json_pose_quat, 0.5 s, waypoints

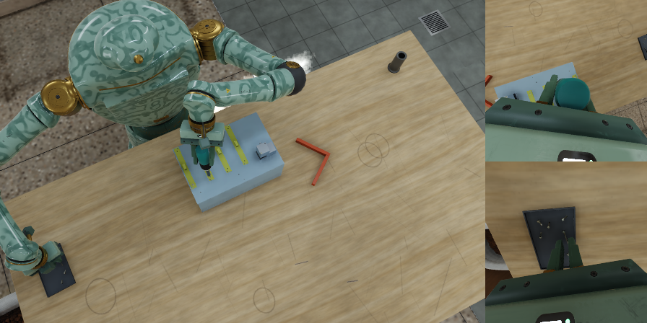R 505 -497 40, 0 0 -100, -21 98 0, 11. L 489 63 315, 41 -23 -88, -50 -86 -1, 33. Base. Camera 864 8 1384, -29 13 -95, 43 90 0
{"right": {"position": [0.505, -0.497, 0.040], "rotation": [0.001, 0.106, -0.994, -0.002], "gripper": 0.011}, "left": {"position": [0.489, 0.063, 0.315], "rotation": [0.059, 0.936, -0.254, 0.237], "gripper": 0.033}, "base": [0.000, 0.000, 0.000]}

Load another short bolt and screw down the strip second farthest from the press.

{"right": {"position": [0.505, -0.499, 0.031], "rotation": [0.000, 0.104, -0.995, 0.001]}, "left": {"position": [0.488, 0.063, 0.317], "rotation": [0.059, 0.937, -0.250, 0.235], "gripper": 0.000}, "base": [0.000, -0.001, 0.000]}
